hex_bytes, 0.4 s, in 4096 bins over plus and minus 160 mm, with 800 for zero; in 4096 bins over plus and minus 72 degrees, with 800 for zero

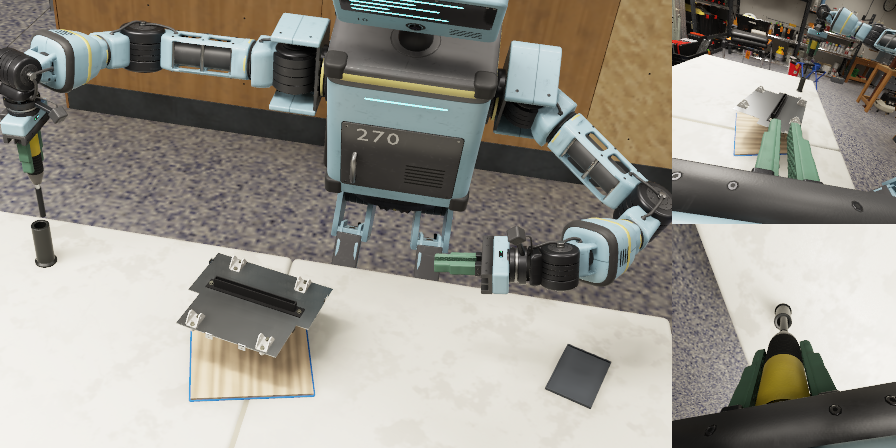R -550 1019 1494, 1 100 0, -16 0 -99, 35. L 262 994 1208, -97 17 16, 16 -1 99, 9. Base. Camera 1291, 4 60 80, 100 -7 0

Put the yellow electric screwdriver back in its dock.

77B7D88157FF7FA812C53800800800800800800E97800800800
